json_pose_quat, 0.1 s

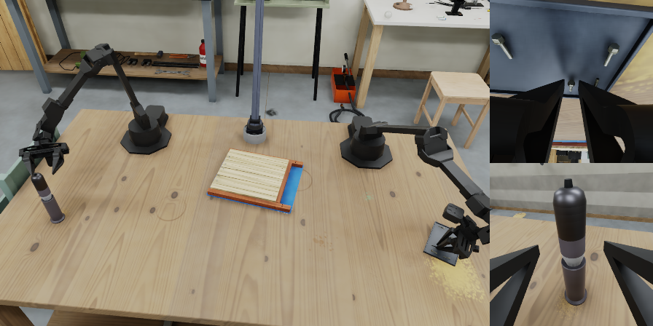R 473 -665 165, 91 33 -26, 34 -94 0, 60. L 531 631 20, -25 -47 -84, 89 -46 0, 13. Camera 1300 84 1005, -74 -7 -66, -10 100 0
{"right": {"position": [0.473, -0.665, 0.165], "rotation": [0.106, -0.781, -0.138, -0.600], "gripper": 0.060}, "left": {"position": [0.531, 0.631, 0.020], "rotation": [0.144, 0.821, 0.498, -0.239], "gripper": 0.013}}

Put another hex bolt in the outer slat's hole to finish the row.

{"left": {"position": [0.530, 0.631, 0.017], "rotation": [0.144, 0.821, 0.497, -0.240]}}
